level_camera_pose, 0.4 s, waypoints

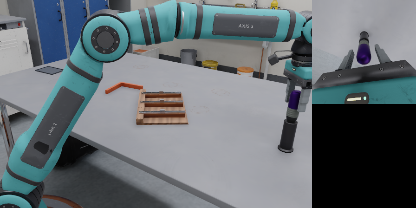R 419 363 816, 0 100 -1, -10 1 100, 62. Base. Camera 526, 0 41 91, 100 1 0
R605591454500600499490501600062 B500500500

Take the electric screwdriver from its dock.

R605597454500600499490501600062
